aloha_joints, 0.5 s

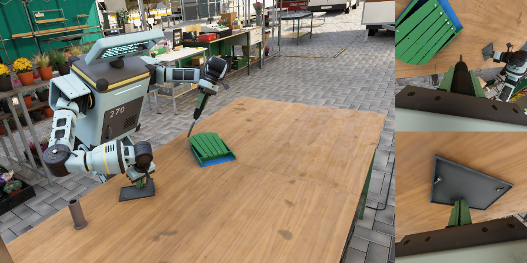R joints 84 46 -69 99 -92 101 62, 417 -242 779, -42 8 -91, -19 -98 0, 2. L joints 108 38 -61 92 -70 97 59, 503 134 1023, -22 -47 -86, 6 -88 47, 33. Torso joints 388. Base. Camera 1285 -902 1484, -56 72 -41, 81 58 -9
[1.885, 0.655, -1.057, 1.610, -1.222, 1.700, 1.025, 0.30, 1.464, 0.802, -1.204, 1.726, -1.599, 1.765, 1.075, 0.02, 0.388, 0.000, 0.000, 0.000]

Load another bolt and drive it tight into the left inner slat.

[1.886, 0.655, -1.056, 1.610, -1.220, 1.700, 1.025, 0.00, 1.463, 0.809, -1.203, 1.718, -1.600, 1.764, 1.059, 0.00, 0.388, 0.000, 0.000, 0.000]
